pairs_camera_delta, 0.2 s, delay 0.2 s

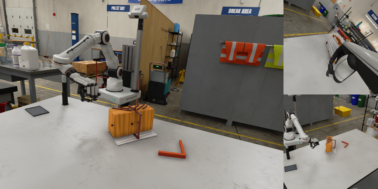R -316 50 992, 8 98 17, 100 -7 -7, 0, tips 24 55 154, 26 76 156, 9 62 101, -14 58 90, -31 56 81. Base. Camera 503, 10 -95 -30

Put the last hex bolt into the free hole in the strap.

position x=+95 y=-9 z=-22 rotation rx=-7.4 ry=-12.1 rz=-1.9 grip=+1 thumb thumb_x=+0 thumb_y=+1 thumb_z=-1 index index_x=+0 index_y=-1 index_z=-1 middle middle_x=+0 middle_y=+0 middle_z=+0 ring ring_x=+0 ring_y=+0 ring_z=+0 little little_x=+0 little_y=+0 little_z=+0 | base forward=+0 left=+0 turn_left=+0.0
